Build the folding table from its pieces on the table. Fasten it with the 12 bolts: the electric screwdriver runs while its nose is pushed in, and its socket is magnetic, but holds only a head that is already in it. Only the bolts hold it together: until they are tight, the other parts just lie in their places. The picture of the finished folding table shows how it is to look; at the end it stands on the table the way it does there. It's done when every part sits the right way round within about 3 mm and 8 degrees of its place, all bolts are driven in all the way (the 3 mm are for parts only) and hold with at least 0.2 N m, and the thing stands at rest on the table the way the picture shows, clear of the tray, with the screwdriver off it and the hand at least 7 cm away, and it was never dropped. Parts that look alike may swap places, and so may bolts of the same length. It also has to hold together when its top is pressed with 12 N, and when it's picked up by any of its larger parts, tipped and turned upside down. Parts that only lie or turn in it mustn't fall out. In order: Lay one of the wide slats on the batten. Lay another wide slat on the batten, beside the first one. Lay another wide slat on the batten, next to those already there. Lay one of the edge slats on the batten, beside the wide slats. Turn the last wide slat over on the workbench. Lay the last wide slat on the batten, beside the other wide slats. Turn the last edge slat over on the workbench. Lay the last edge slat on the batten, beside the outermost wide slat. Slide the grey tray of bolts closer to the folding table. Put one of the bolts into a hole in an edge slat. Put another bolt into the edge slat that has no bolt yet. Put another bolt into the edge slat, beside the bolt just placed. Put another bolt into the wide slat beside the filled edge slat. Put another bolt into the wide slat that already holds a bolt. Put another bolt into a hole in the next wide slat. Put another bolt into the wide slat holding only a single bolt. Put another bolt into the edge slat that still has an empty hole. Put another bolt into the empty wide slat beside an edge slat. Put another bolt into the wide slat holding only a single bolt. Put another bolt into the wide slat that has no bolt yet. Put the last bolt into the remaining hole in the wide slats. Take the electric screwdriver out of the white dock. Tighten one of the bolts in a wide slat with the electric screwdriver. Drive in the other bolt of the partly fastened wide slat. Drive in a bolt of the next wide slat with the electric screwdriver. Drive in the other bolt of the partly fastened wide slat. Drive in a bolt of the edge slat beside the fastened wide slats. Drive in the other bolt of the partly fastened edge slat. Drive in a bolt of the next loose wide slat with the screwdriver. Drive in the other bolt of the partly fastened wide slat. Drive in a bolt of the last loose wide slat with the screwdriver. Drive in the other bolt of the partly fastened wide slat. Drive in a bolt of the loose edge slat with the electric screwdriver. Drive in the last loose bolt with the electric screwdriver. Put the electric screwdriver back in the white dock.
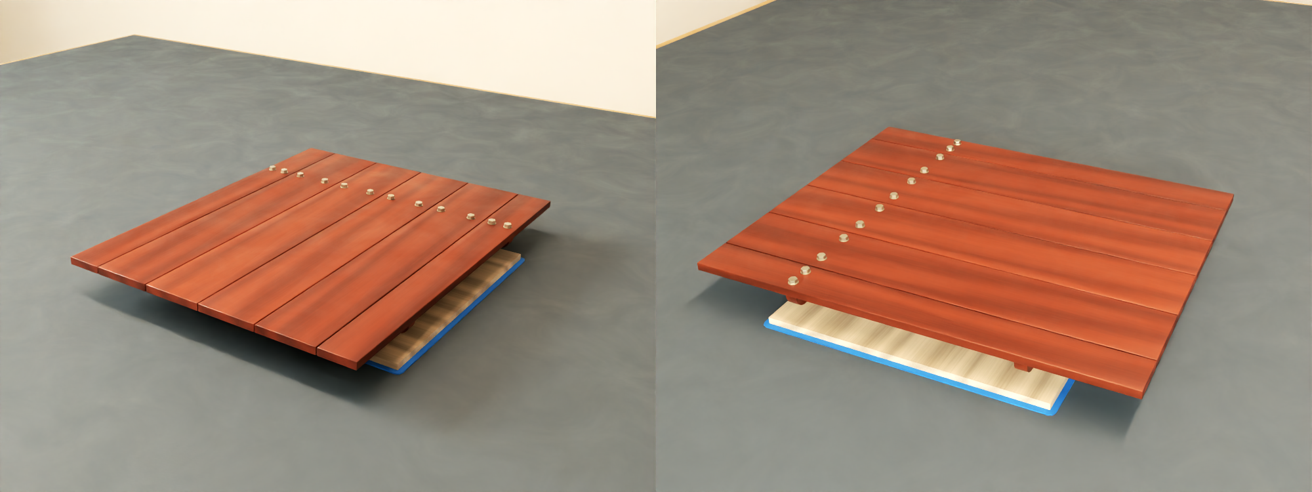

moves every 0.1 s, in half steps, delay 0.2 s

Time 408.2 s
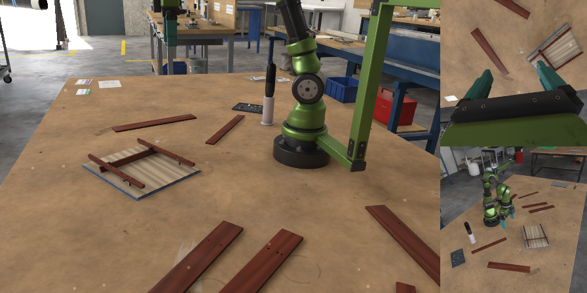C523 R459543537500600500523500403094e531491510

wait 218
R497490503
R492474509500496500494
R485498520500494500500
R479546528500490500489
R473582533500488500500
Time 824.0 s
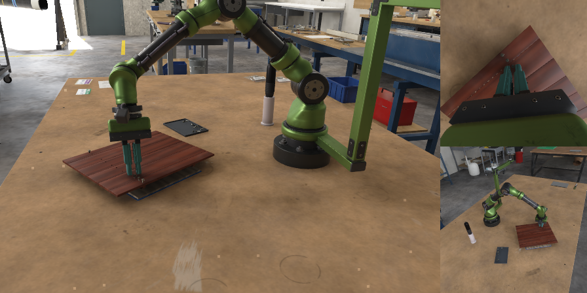C523 R446607448509596473405500469010e501512493

R496486511
R498492510
hold
hold
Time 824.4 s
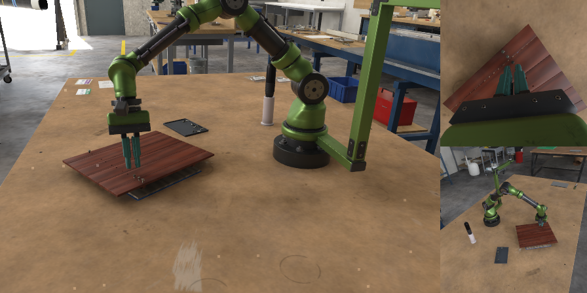C523 R445603450509596473405500469010e502511494

hold
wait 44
R501498507501502502500
R506494529507508502500
R512492555513514503500e525474515
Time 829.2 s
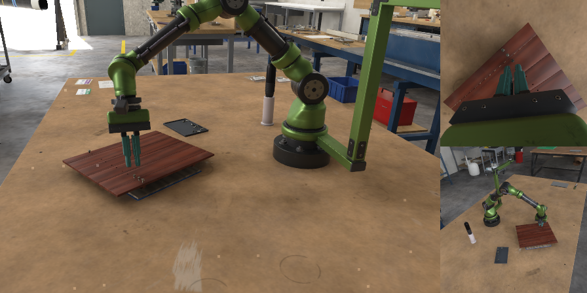C523 R445603450509596473405500469010e502511494

R515494581517520504500
R516496598521526503500
R517498600524528504500
R519502598525528502500
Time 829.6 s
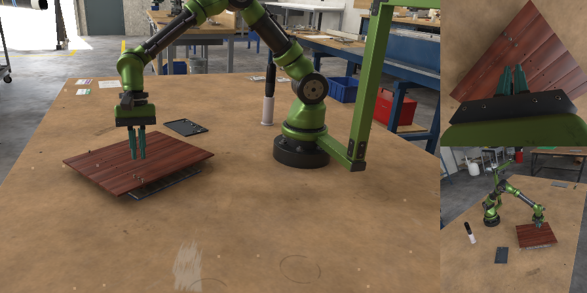C523 R447602461504598480402500479010e507505497

R518502604524526501500
R516502608524528498500
R519504608526530497500
R522506606527530496500
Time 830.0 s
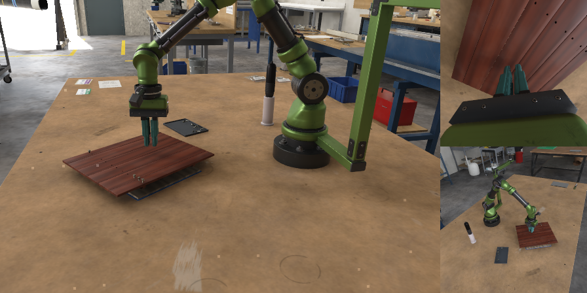C523 R451602480500600495400500497010e514500498

R521504607527530496500
R521502607526530494500
R522498606526530491500e489508509
R524496605528530490500
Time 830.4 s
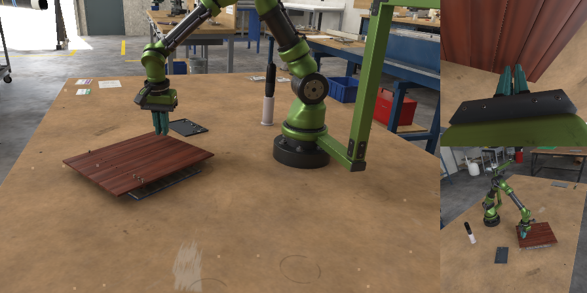C523 R455603507504599516403500522010e515499498

R521500604527532488500
R518506604524530488500
R518508607523530487500
R519510608523530487500
